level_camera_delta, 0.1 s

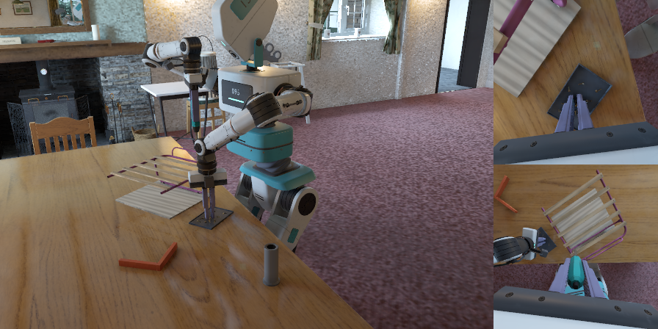R -200 391 1578, 0 100 0, -26 0 96, 28. L -146 702 1386, 0 100 0, 98 0 22, 9. Base. Camera 1477, -1 35 94, 100 2 0

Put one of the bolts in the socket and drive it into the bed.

R500499500500500500472 L500501500500500500491 B500500500
